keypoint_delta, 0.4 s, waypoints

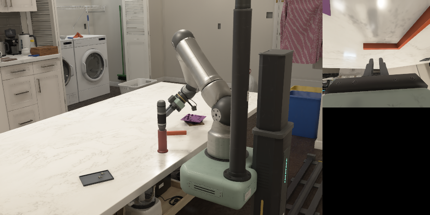R -6 532 1684, -73 66 -16, 22 0 -98, 16. Base. Camera 604, -1 28 96, 100 3 0

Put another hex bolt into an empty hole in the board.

R367475394547543501556544494
